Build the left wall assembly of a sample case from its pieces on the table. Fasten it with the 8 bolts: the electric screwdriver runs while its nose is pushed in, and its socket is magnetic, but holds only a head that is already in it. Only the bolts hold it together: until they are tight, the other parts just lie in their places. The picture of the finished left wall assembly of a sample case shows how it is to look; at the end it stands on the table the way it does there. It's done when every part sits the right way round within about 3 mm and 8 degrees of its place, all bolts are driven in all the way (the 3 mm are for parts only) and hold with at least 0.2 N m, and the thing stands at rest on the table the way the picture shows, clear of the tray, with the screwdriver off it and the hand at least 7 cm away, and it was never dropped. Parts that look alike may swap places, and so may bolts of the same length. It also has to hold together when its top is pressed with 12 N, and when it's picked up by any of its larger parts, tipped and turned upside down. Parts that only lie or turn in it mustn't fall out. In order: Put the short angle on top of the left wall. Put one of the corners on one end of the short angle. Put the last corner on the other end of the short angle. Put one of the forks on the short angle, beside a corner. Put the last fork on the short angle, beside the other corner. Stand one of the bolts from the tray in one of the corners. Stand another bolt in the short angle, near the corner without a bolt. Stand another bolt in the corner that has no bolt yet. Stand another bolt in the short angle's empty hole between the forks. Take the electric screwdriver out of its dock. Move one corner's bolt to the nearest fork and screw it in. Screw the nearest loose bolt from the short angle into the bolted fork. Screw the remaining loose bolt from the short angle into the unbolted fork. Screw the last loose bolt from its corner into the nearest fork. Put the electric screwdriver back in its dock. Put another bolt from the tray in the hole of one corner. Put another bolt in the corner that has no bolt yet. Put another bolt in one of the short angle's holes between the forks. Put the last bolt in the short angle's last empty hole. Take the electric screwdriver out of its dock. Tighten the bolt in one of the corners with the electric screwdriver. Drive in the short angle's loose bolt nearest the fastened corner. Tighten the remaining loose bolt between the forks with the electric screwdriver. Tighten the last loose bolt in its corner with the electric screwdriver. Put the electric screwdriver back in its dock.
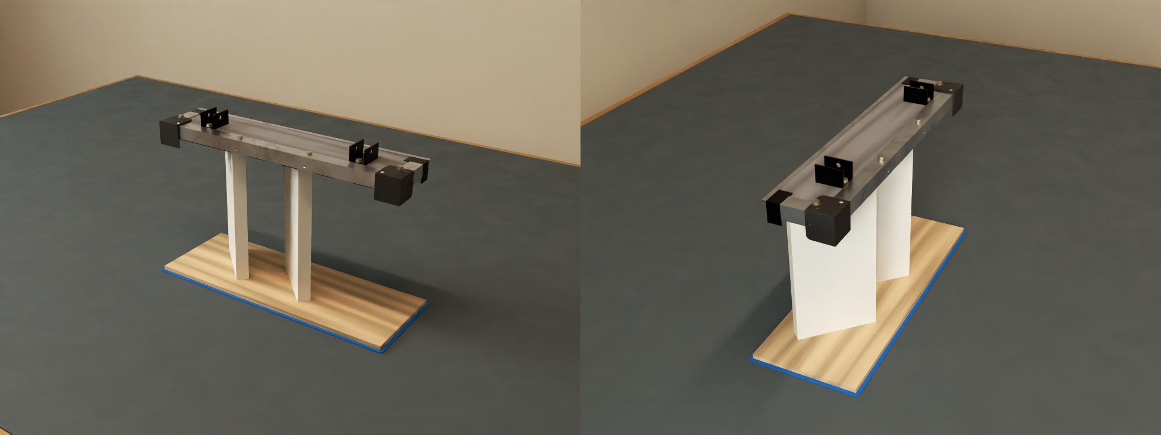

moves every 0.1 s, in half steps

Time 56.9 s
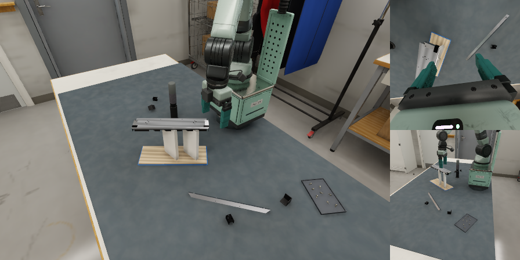C540 R518612398500600500555500417094e538501457

hold
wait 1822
R500506497500502500500
R500514492500506500500
R504528480500512500500
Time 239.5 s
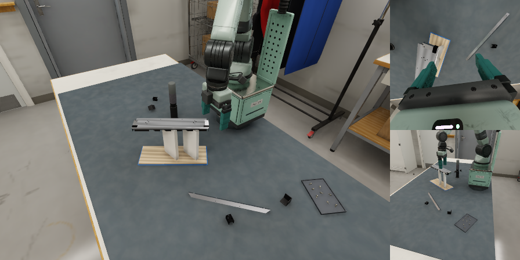C540 R518614397500600500553500415094e538502456

R509544468500518500500
R514566453500526500500
R517582441500534500460
R520590436500536500460
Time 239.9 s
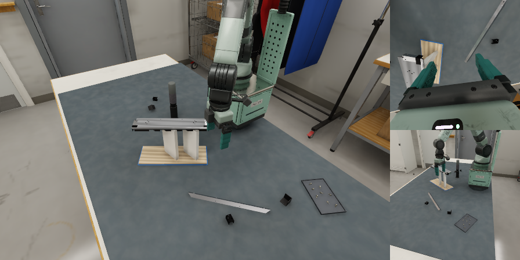C540 R521628386500600501535501406094e537509443

R520592433499538501460
R519592434499538501500
R522590435499538501460
R522590435499538499464
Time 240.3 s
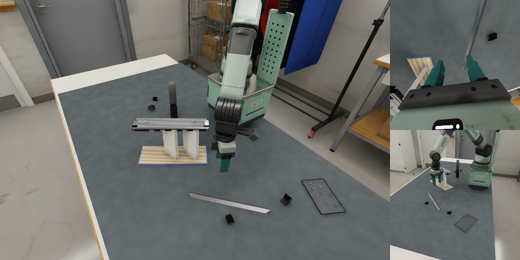C540 R526647373500600501508501400053e540524425

R523590433499538499500
R523592436499536501500
R524588440499534501500
R521580452499528501500
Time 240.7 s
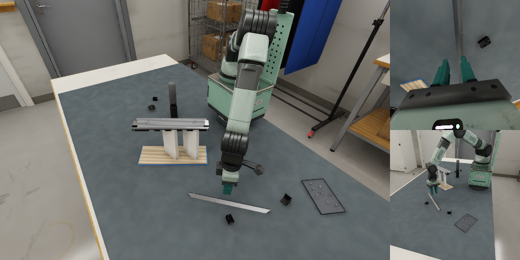C540 R530666360500600501483501402029e544542412

R512564468497518500500
R507546483497508500500
R502528493
R501518499
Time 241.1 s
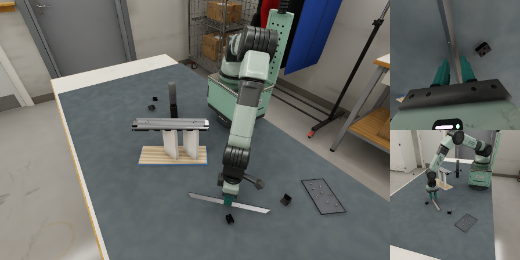C540 R532674357500600500477500403029e546552407

R500510500500500500500
R499506501
hold
hold
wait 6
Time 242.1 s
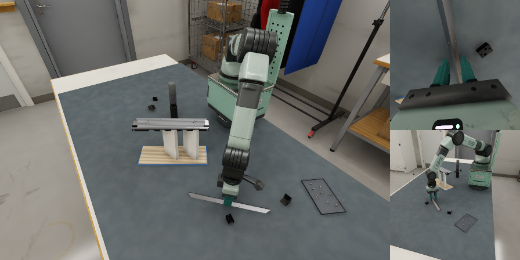C540 R532675357500600500477500403029e546553407

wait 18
R501504499
R502510496
R502512496
R500512500
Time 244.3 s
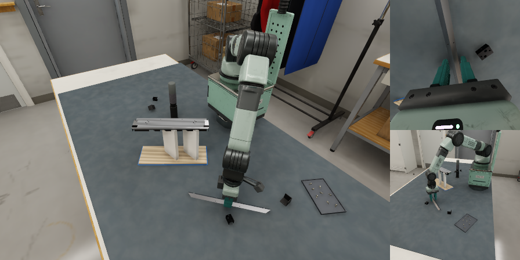C540 R532677357500600500477500403029e546555406

R500512500
R500512500
R500510500
R500508500
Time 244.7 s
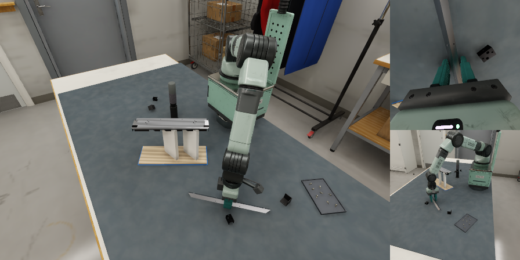C540 R532679357500600500477500403028e546557406

R500508500
R500508500
R500510500
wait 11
R500506500500500500500
R500504500497500500500
R501502501
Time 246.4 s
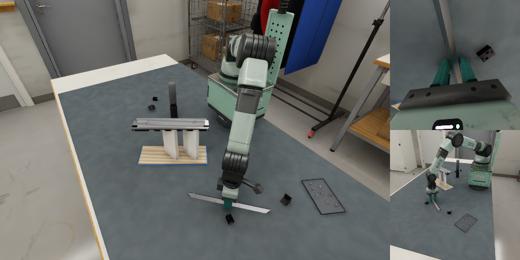C540 R532679357500600499477499403029e545557406

hold
R500502500499500501500
R500502500499500501487
hold
